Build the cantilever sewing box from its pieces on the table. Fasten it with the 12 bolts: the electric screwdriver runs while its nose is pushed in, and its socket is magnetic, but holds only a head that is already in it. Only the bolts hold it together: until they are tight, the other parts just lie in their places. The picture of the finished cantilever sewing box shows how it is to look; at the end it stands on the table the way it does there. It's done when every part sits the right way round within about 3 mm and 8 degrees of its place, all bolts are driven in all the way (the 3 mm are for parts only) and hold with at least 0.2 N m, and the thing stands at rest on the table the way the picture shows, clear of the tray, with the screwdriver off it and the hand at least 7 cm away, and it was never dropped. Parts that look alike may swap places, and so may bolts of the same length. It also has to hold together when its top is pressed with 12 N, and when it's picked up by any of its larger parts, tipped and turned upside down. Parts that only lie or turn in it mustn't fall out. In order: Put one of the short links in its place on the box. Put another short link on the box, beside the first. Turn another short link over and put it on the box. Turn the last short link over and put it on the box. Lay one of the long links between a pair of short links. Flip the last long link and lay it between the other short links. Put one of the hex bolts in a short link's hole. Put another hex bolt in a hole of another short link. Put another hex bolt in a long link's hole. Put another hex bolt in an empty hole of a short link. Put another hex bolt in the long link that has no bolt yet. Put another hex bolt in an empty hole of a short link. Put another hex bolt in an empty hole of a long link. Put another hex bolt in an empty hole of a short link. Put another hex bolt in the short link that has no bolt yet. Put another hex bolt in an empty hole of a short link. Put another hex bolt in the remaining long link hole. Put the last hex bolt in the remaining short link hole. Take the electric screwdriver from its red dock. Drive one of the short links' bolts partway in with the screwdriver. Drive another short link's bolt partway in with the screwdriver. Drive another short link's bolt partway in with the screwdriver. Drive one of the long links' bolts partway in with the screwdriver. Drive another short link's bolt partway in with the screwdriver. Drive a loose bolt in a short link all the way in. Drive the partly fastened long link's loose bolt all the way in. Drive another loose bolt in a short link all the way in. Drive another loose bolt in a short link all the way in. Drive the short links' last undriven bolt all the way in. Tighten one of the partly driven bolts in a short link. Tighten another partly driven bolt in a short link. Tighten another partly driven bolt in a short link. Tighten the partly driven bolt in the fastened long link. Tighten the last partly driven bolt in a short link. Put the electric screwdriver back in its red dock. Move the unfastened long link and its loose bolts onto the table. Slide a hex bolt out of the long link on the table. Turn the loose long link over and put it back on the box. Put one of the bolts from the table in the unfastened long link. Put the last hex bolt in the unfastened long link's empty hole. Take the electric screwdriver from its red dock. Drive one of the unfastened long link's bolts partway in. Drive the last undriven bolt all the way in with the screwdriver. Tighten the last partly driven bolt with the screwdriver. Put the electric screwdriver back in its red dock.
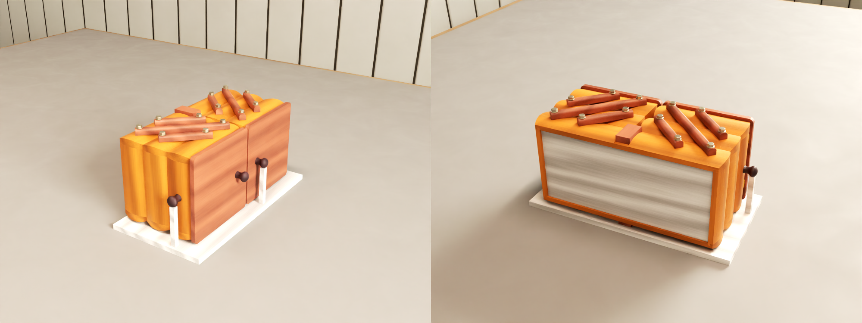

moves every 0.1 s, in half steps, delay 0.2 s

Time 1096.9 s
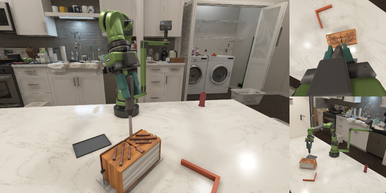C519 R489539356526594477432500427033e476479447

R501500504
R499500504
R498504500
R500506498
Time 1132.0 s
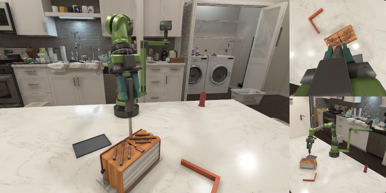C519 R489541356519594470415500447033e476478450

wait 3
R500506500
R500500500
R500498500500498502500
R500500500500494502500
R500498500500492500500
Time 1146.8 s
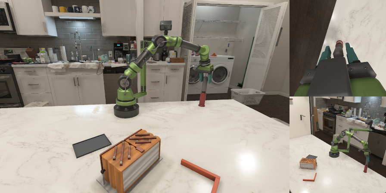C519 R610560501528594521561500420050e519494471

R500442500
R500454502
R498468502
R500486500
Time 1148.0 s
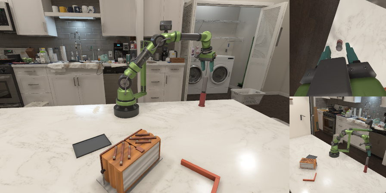C519 R610542501528594521561500420050e519494473

hold
hold
hold
hold
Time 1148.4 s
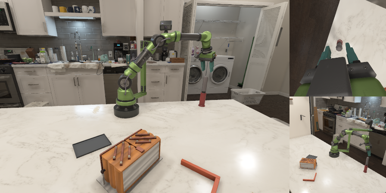C519 R610542501528594521561500420050e519494473

done
